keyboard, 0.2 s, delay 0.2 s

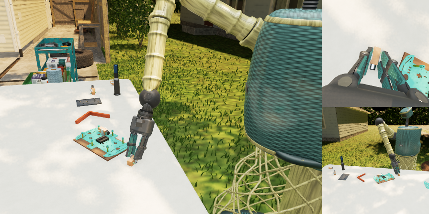R -90 562 817, -24 86 -44, -88 0 47, 24. Base. Camera 599, 1 40 92, 100 -3 0

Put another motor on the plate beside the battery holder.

> r12 x10
